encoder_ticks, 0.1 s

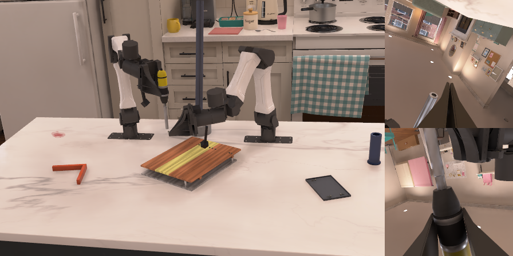R joints 27 -16 111 4 61 -5, 393 -45 1075, 56 82 -14, -83 56 -1, 32. L joints 28 7 129 -40 47 7, 405 -20 925, 32 -94 -8, 92 33 -20, 1. Camera 2036 417 1634, -90 -20 -38, -19 98 -6
2352,1868,3313,2095,2745,1990,32,2368,2130,3516,1597,2587,2131,1

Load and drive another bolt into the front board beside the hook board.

2352,1868,3313,2095,2745,1990,27,2374,2132,3517,1590,2593,2194,0
